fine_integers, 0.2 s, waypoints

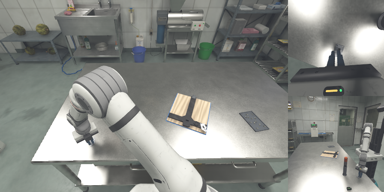R 390 451 17, 0 0 -100, 57 -82 0, 7. Base. Head 0 43. Camera 6 151 731, 73 1 -69, 1 -100 0
39034,45068,1720,-29980,-9358,18,674,0,0,0,81,7555

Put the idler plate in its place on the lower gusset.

39036,45072,1909,-29980,-9359,19,0,-10,0,0,86,7555
